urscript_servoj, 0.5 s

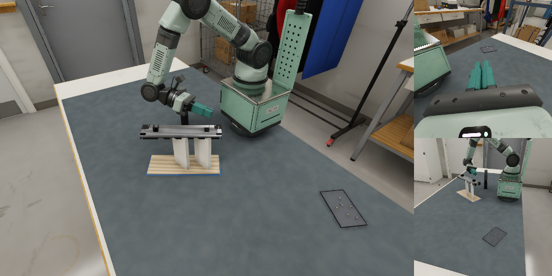R joints 1 48 -5 109 47 94 0, 320 105 1021, -61 76 -24, 72 65 25, 6. Camera 703 676 1482, -42 -64 -65, -84 55 0
servoj([0.0127, 0.8326, -0.0803, 1.9096, 0.8203, 1.6420, -0.0060])
rq_move(238)

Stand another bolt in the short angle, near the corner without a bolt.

servoj([0.2413, 0.9525, -0.1269, 1.8898, 1.1085, 1.7586, 0.1084])
rq_move(254)
